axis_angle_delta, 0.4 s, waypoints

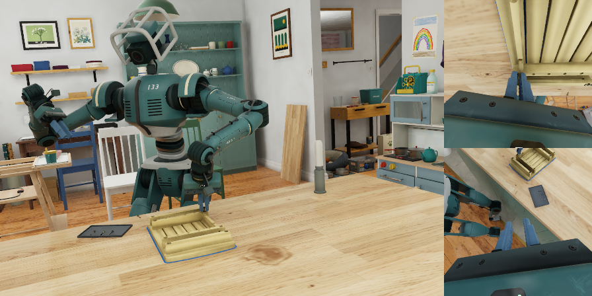R 375 -173 303, 0 64 -77, 97 17 15, 24. L 382 375 60, -36 -21 -91, 43 -90 3, 6. Base. Camera 1469 937 447, -90 -40 -16, -39 92 -8

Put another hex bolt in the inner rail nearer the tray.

right position: 0.0 0.0 0.0
left position: 0.0 0.1 -0.2; rotation: 0.68 0.72 -0.13 0.1; gripper: 0.0
base: 0.0 0.0 0.0
